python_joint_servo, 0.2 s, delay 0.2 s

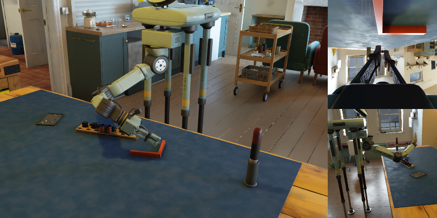R joints 27 66 -71 84 -64 76 -63, 707 320 83, -34 79 -50, -92 -39 0, 6. Torso joints 612. Base. Camera 1723 986 707, -79 -49 -37, -53 85 2
arm.servo_j([0.475, 1.146, -1.244, 1.470, -1.116, 1.324, -1.105])
arm.gripper.move(0.006)
torso.move(0.612)
base.move(0.000, 0.000, 0.000)

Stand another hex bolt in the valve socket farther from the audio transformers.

arm.servo_j([0.601, 1.448, -1.385, 1.838, -1.310, 1.438, -0.706])
arm.gripper.move(0.004)
